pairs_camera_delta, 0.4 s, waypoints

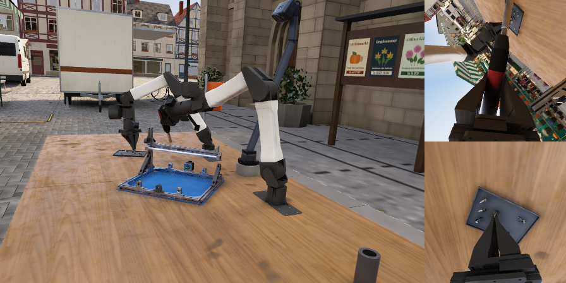R -379 32 1525, 3 99 11, -81 9 -58, 2. L -204 -91 1334, -83 9 56, -31 76 -58, 31. Camera 408, 5 -98 -21

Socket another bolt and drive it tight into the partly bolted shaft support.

R: position x=+95 y=+3 z=-2 rotation rx=-18.5 ry=+15.8 rz=-8.9 grip=-2 | L: position x=+0 y=+0 z=+0 rotation rx=+0.0 ry=+0.0 rz=+0.1 grip=-10
